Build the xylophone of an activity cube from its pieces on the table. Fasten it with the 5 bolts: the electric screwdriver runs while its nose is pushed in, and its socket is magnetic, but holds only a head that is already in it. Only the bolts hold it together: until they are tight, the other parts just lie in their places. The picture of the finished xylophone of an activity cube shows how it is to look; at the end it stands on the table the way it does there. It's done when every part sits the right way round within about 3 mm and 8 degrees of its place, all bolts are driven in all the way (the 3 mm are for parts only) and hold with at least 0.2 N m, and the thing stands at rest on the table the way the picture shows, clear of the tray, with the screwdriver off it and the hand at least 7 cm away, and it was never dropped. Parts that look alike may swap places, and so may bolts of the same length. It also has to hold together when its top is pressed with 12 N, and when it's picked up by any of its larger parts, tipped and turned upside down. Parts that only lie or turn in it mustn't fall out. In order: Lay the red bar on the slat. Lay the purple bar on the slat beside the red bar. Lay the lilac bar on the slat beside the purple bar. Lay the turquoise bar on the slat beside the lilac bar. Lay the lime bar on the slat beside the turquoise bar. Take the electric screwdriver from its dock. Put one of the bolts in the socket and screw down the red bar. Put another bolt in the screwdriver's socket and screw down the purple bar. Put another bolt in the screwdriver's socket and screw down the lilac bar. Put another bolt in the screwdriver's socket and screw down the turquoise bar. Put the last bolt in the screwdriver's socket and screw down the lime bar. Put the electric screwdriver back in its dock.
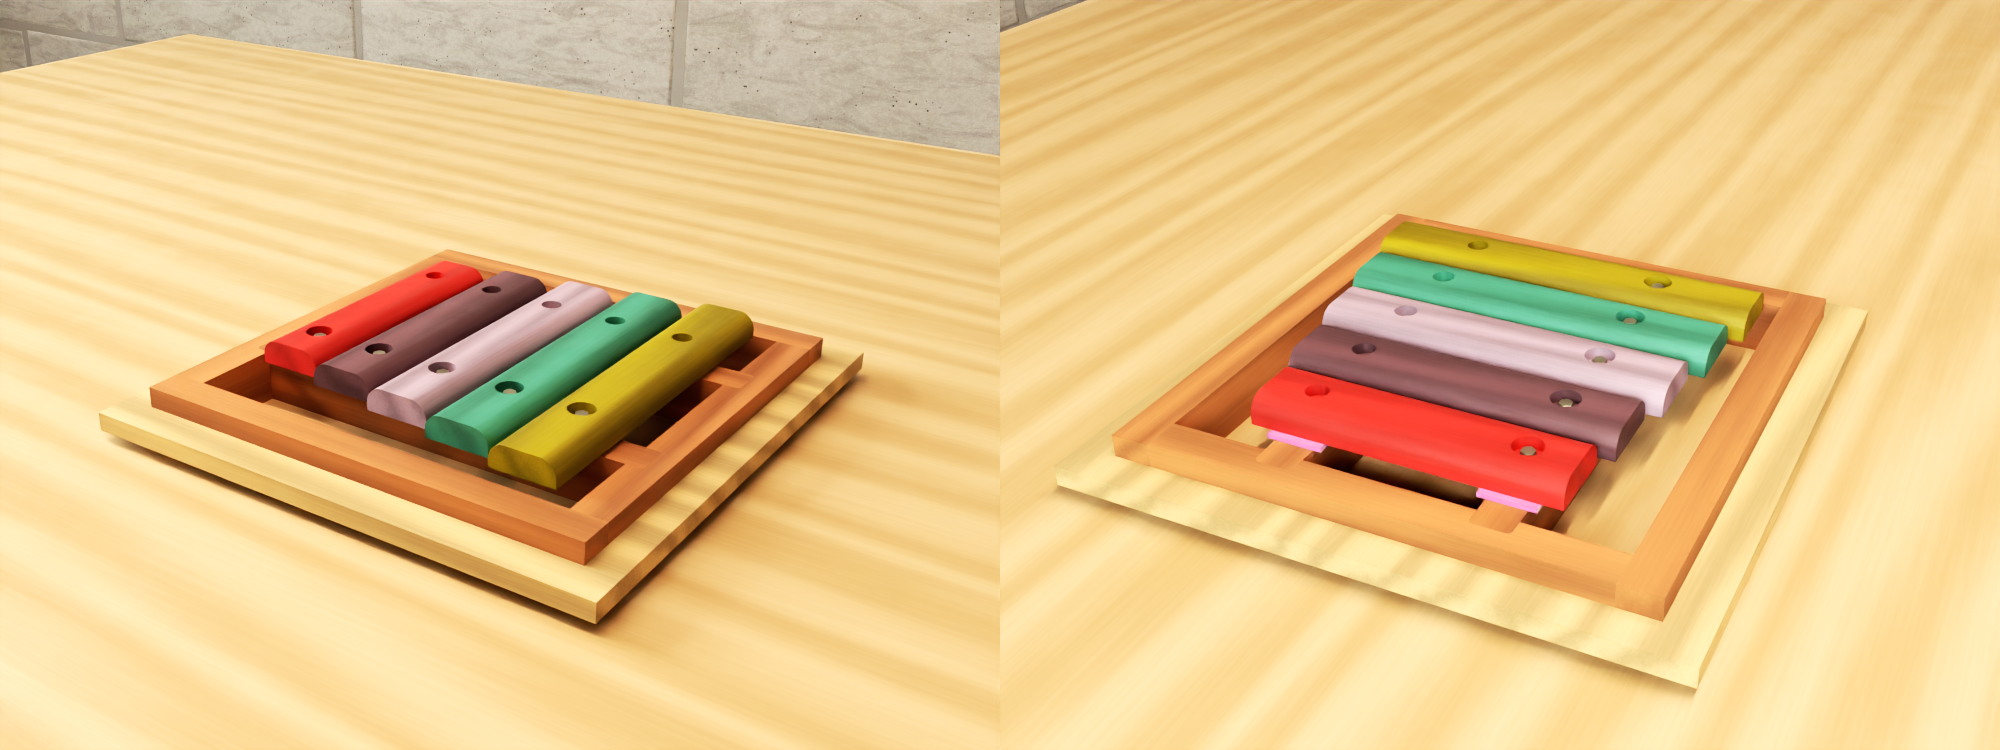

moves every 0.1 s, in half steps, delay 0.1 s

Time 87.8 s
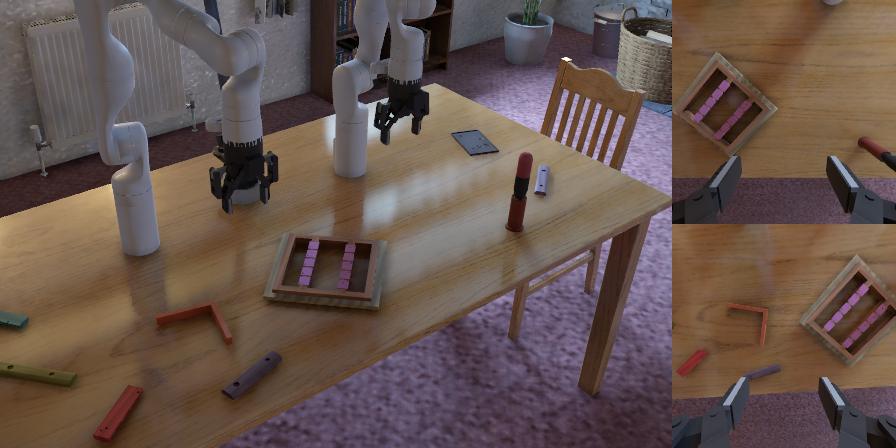C533 R457711575501600500587499549063e392611614 L540707656499600500581501559085e533607731

R484552403499526498493
R479554404499526498500
R473556406499526498493
R463554410498524501500
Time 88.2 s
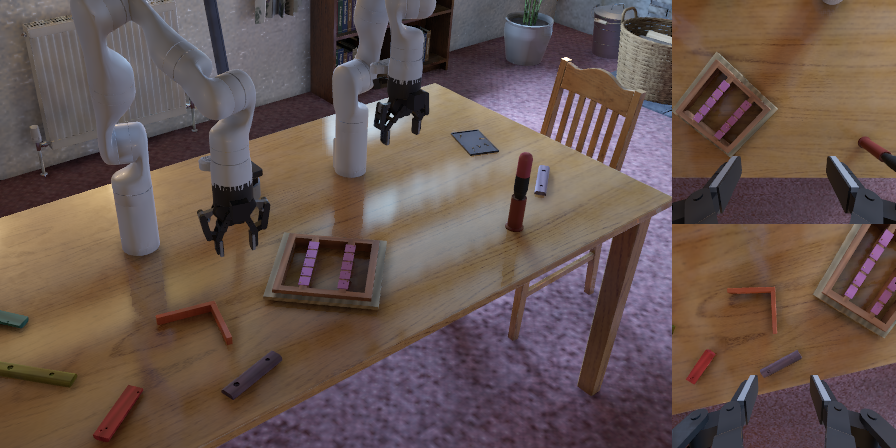C533 R453722554502600500595498532047e395617600 L540707656499600500581501559085e533607731

R457554415498524501500
R450554419499526498500
R440554422499526498500
R434552428497526500500
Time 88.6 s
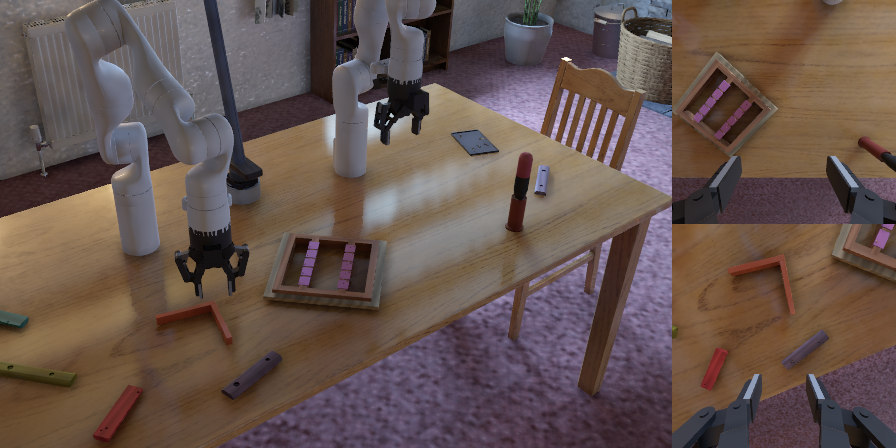C533 R442734537501600500599499514048e393623589 L540707656499600500581501559085e533607731

R430552436498524501500
R423550440500524500500
R418550447499526498500
R415552449499526498500
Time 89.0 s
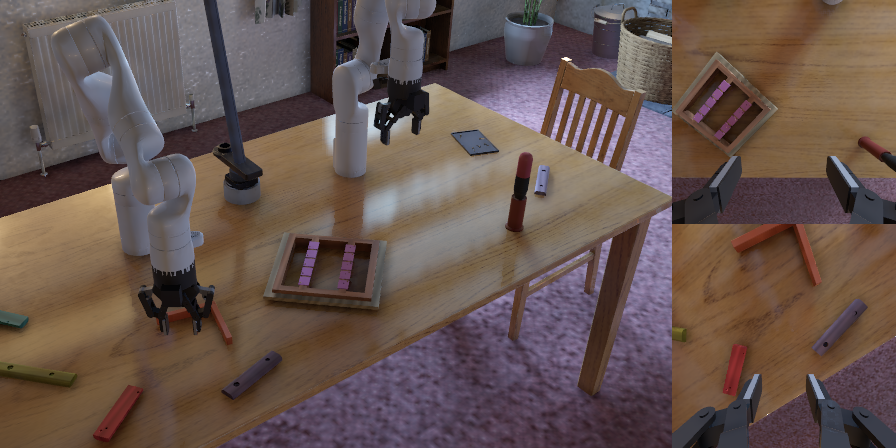C533 R429744525501600500600499498048e390628583 L540707656499600500581501559085e533607731

R417554454500524500500
R417556454498524501500
R423554455497522500500
R429554461499520498500
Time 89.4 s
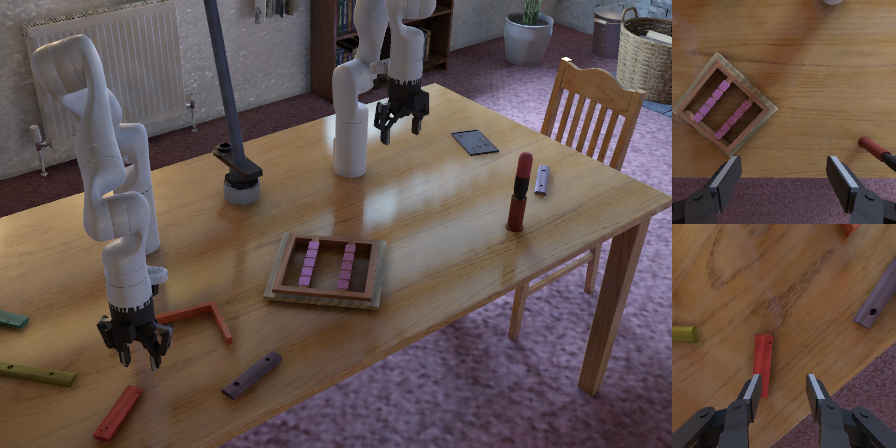C533 R411755515501600499598499480048e383633576 L540707656499600500581501559085e533607731

R445552471500514500500
R469548482
R489538494498502501500
R496526498
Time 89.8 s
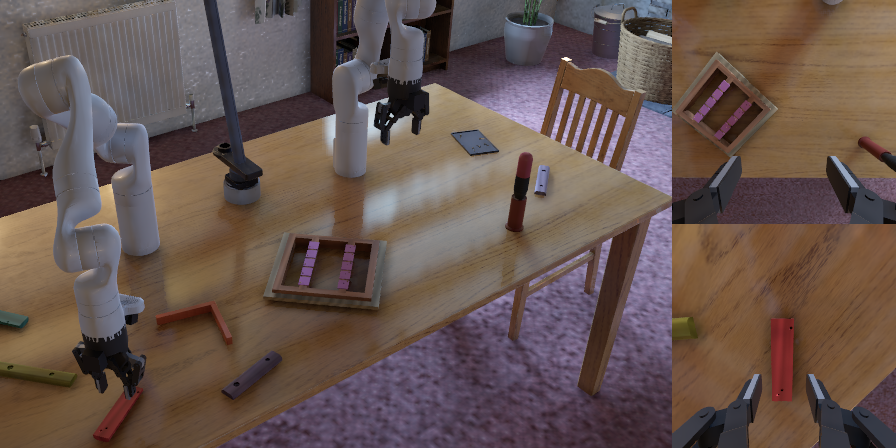C533 R401767509501600499596499471048e378641569 L540707656499600500581501559085e533607731

R501514502
R501506502
R500500500
hold
hold
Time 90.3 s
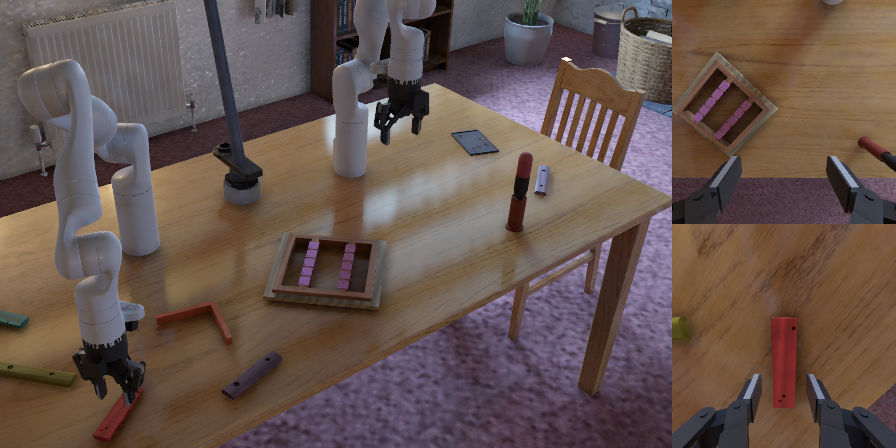C533 R401769509501600499596499471048e378642568 L540707656499600500581501559085e533607731

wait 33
R500502500
R500510500
R500520500
R498528501
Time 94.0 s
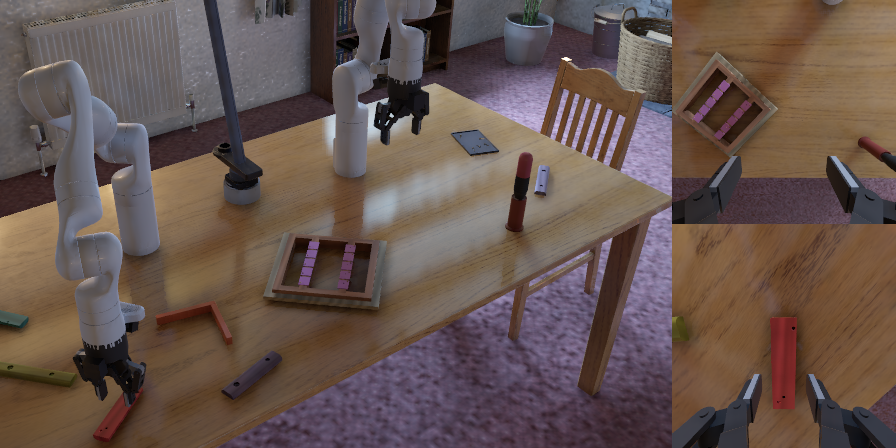C533 R401771509501600499596499471048e378643567 L540707656499600500581501559085e533607731

R500530500
R500528503
R501520502
R500512497
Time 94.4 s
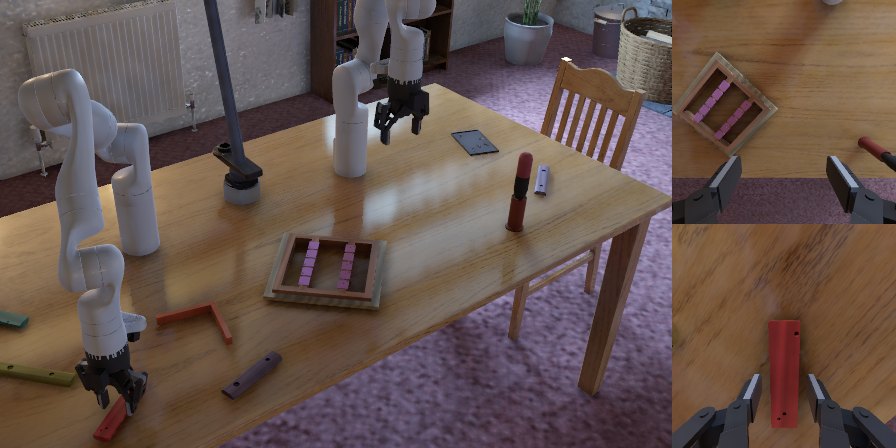C533 R401776509501600499596499471048e378645565 L540707656499600500581501559085e533607731

R499510498
R498508501
R501504502
hold
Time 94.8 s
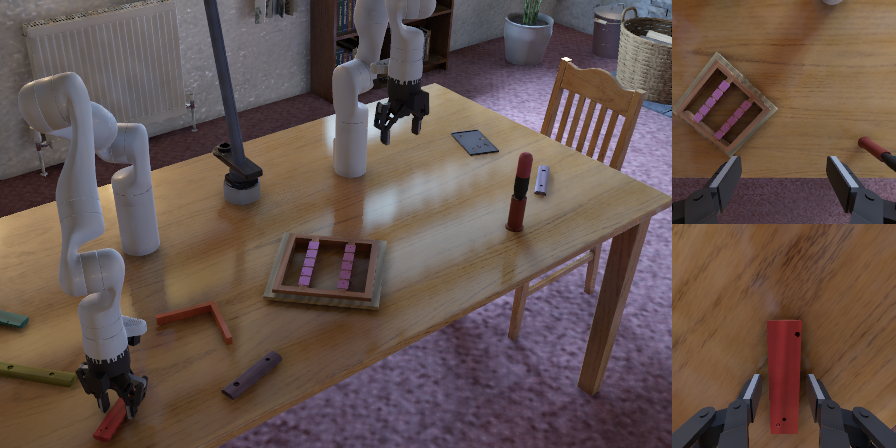C533 R401778509501600499596499471048e379646565 L540707656499600500581501559085e533607731

hold
R500500500500500500460
R500500500500500500460
R500500500500500500460
hold
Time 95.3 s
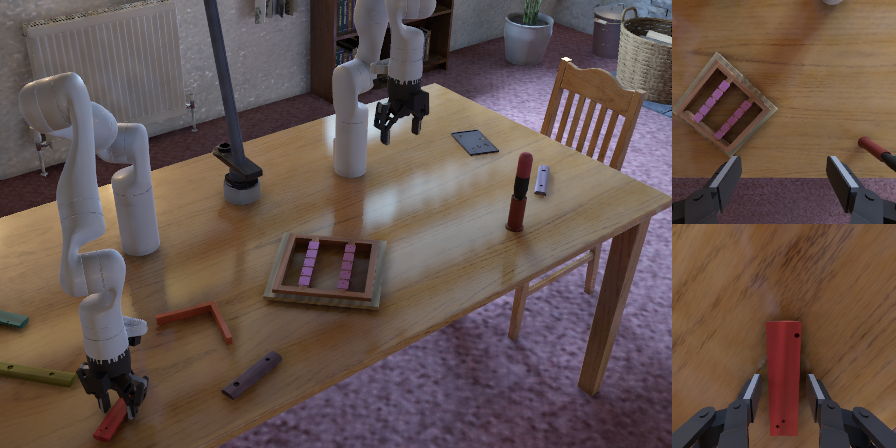C533 R401778509501600499596499471047e379646564 L540707656499600500581501559085e533607731

R500500500500500500469
hold
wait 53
R500498500
R500488500
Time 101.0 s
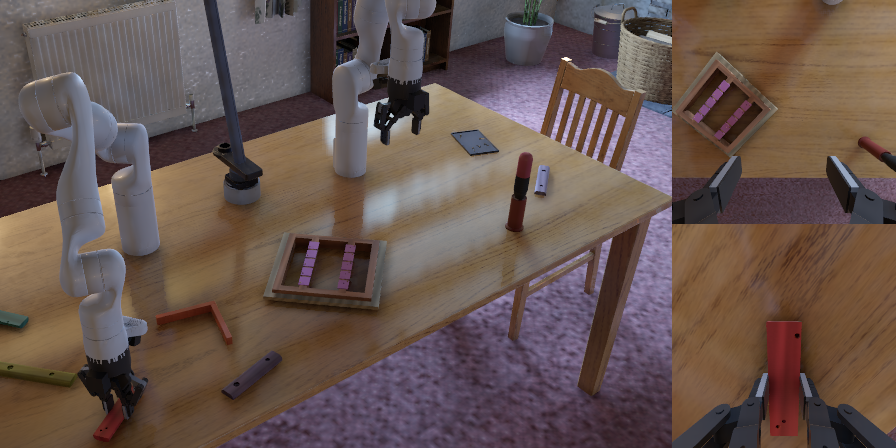C533 R401778509501600499596499471030e379646564 L540707656499600500581501559085e533607731

R500472500
R504448502502500499500
R512430508505502496500e500468527
R534420518508506488500
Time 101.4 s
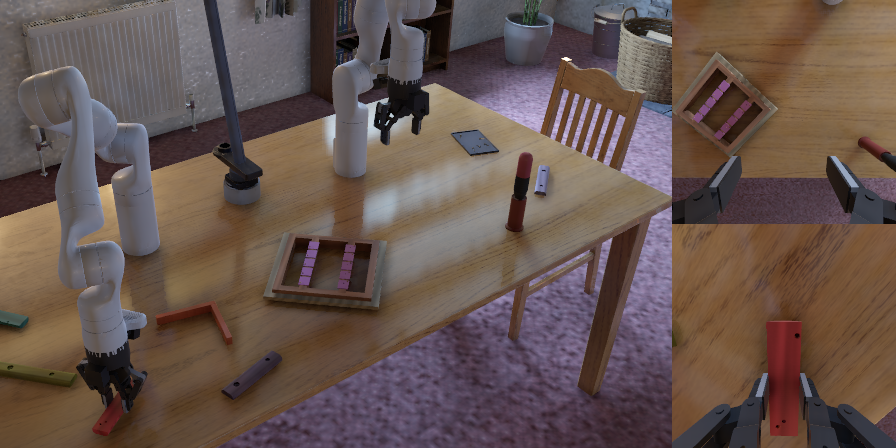C533 R402770510501600499596498471030e378641568 L540707656499600500581501559085e533607731

R555424532515510481500
R568432541520512477500
R575438546523514475500 L500498500
R583446552524514473500 L500488500
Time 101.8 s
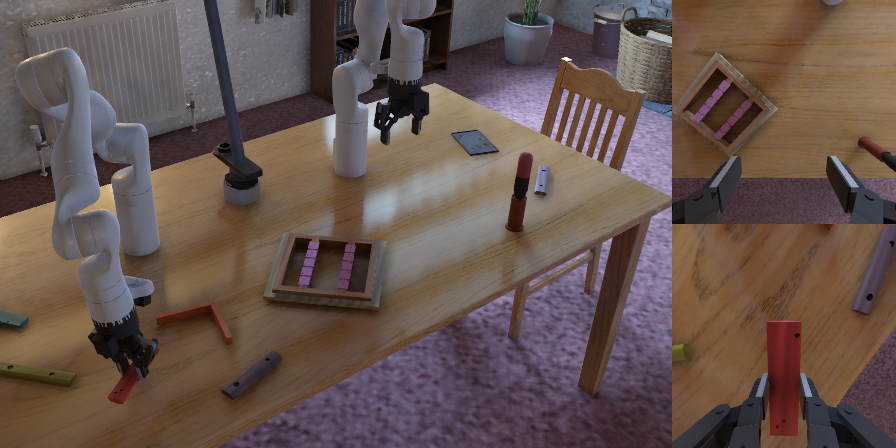C533 R414754517515598509592489463030e376637572 L540707656499600500581501559085e533607731

R587448554524512473500 L500476497500500500494
R589450555524512476500 L503472479497494505500
R589450555524512476500 L508476458492486512487
R589452555526512475500 L512486444487472525500
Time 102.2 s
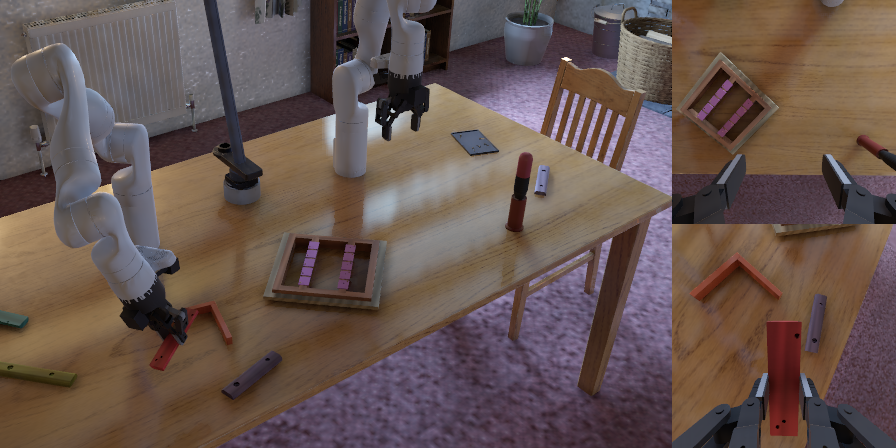C533 R432743529533592523586481452030e374637573 L540702653497600498579504561074e535608730

R586452555527512476500 L511494440482462534494
R584454554529512475500 L511498440480456541500
R584452554527512476500 L510496438482456546492
R582454553528510478500 L510498438486456547500
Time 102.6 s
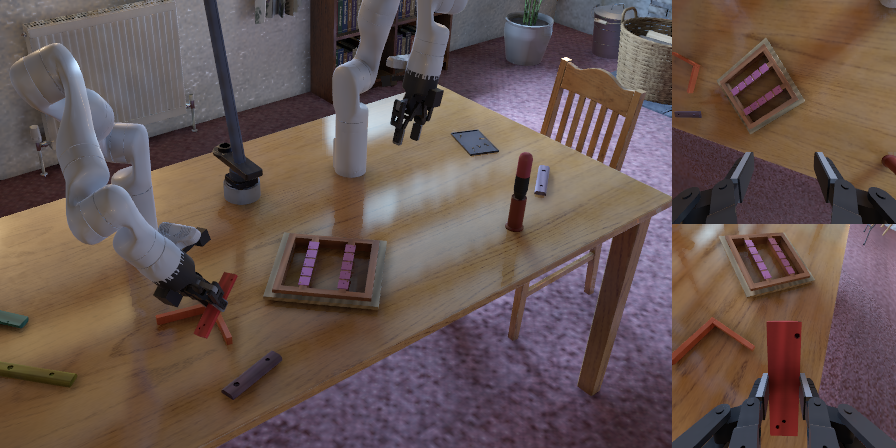C533 R451732540550579536578477441030e374638572 L542701640475595482555529578058e543610728

R584452556528510478500 L510500438488458550494
R584454556530510476500e505510490 L510502438490460552500
R587450557528508478500 L511504437492462555500
R587450554530508479500 L504508438496464556500
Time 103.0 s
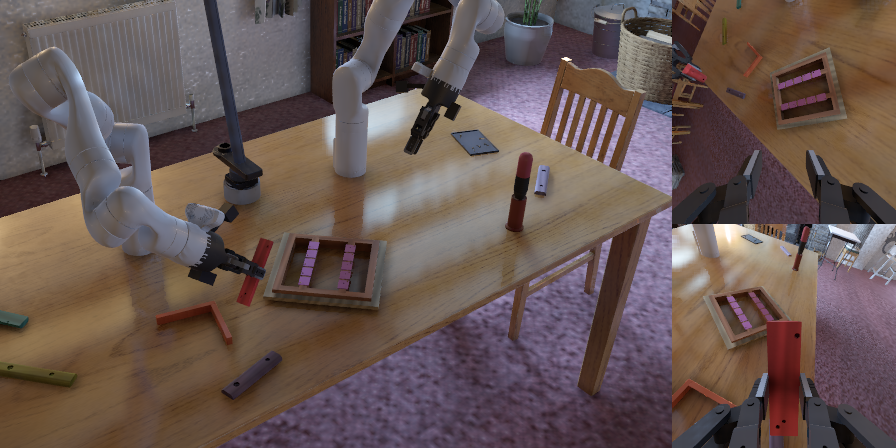C533 R468722552564562546570479431030e375639570 L544701627452580464516548586047e557616725

R589450552530508479500 L502510439498466558500
R587452554530508479500 L494512442499470559500
R587454557530506479500 L491516444500472561500
R584456556530506479500 L482520446503476561500
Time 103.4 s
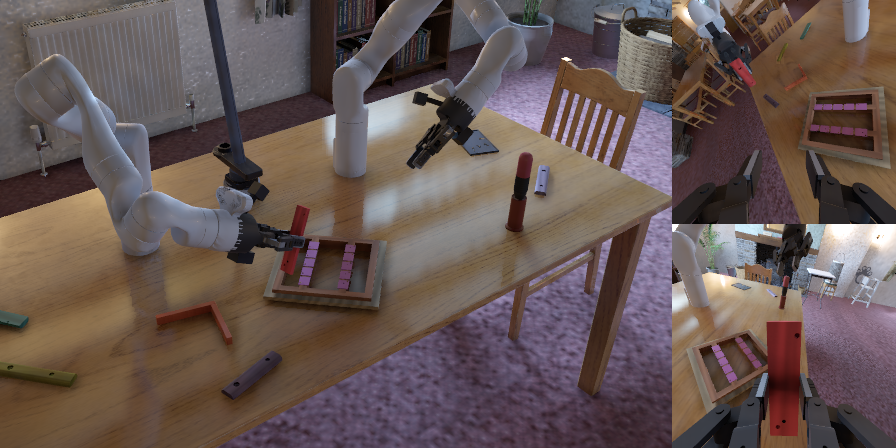C533 R485712562573544553564485425030e377642568 L545702616435559451480548585047e570624721

R586458555532504479500 L482524449505480563500
R586460558532504479500 L476528455506484564500
R586464558531504481500 L473532460507486563500
R580470555525504483500 L472530466508490560500
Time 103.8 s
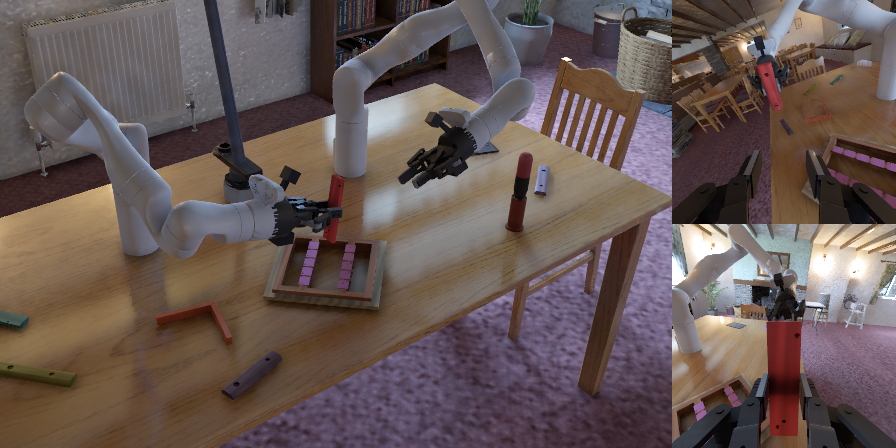C533 R505702576579517559560495420030e383651561 L540708604423525442447525581047e591647713

R572478549522502486500 L472530471507494553500
R557486538516502491500 L473530478505496536500
R545496530509502495500 L473528481503498521500
R531498523503500497500 L482520486
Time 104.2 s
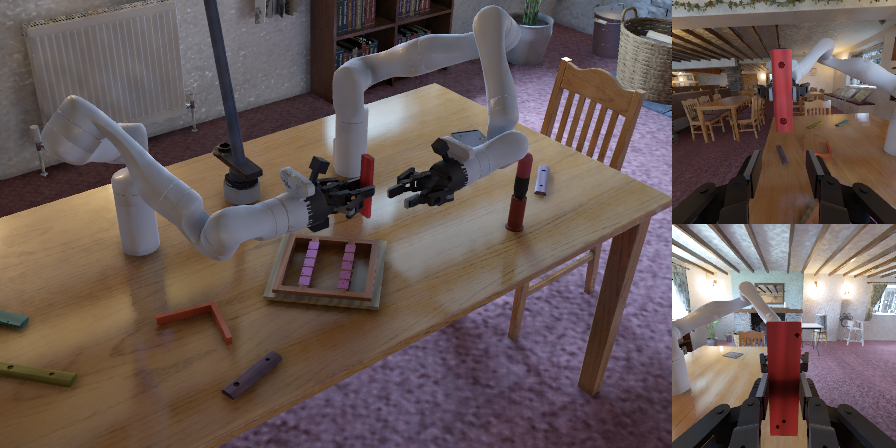C533 R519697586581502559559501419030e390658557 L535714598421502439439503579047e600665706

R522500516 L489516491500500503500
R511498506 L495506494
hold
R500500500
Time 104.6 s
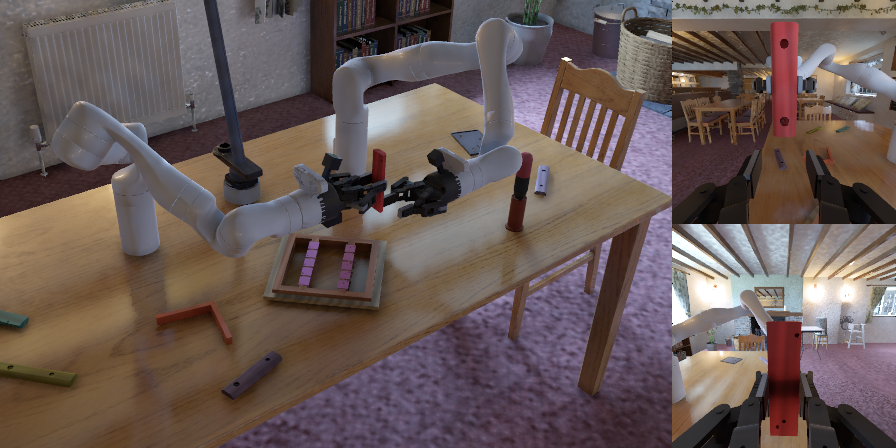C533 R523697588581501559559502419030e392659557 L533717596420500439439501580047e600668705

hold
hold
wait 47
L493496495
L486494491
